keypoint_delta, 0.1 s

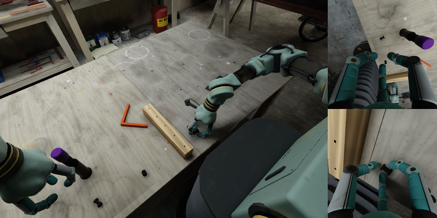R 113 638 369, -32 93 -18, 82 37 43, 31, tips 0 -22 146, 22 15 147, -19 11 147. L -274 402 89, 0 100 0, -81 0 59, 27, tips 0 22 146, 19 -10 146, -19 -10 146. Base. Camera 661, -4 78 62, 100 5 0

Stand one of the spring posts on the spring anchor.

R466491482575533544557500534t500505498i492494497m507496497 L500500500496500502503500497t500500500i500500500m500500500 B500500500
